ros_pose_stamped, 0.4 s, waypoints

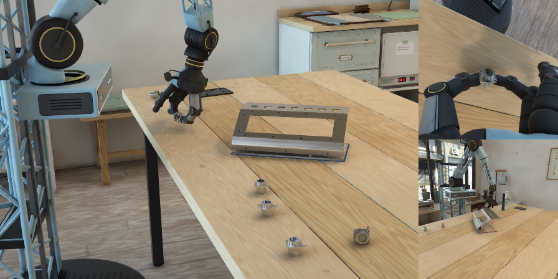R 379 263 27, -29 -5 -95, -51 85 11, 19, tips 0 -24 158, 30 108 169, 0 18 160, -30 108 169. Camera 409 -1680 579, 3 95 -31, 100 -4 -3
pose: {position: {x: 0.3791, y: 0.2626, z: 0.0273}, orientation: {x: 0.271, y: -0.951, z: -0.016, w: 0.150}}
gripper: {position: 0.0194}
thumb: {thumb_x: 0.0000, thumb_y: -0.0243, thumb_z: 0.1577}
index: {index_x: 0.0303, index_y: 0.1083, index_z: 0.1690}
middle: {middle_x: 0.0000, middle_y: 0.0184, middle_z: 0.1600}
ring: {ring_x: -0.0303, ring_y: 0.1084, ring_z: 0.1690}

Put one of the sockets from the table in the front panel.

pose: {position: {x: 0.3796, y: 0.2631, z: 0.0304}, orientation: {x: 0.011, y: -0.962, z: -0.068, w: 0.264}}
gripper: {position: 0.0043}
thumb: {thumb_x: 0.0000, thumb_y: -0.0212, thumb_z: 0.1564}
index: {index_x: 0.0303, index_y: 0.1085, index_z: 0.1689}
middle: {middle_x: 0.0000, middle_y: 0.0152, middle_z: 0.1579}
ring: {ring_x: -0.0303, ring_y: 0.1085, ring_z: 0.1689}
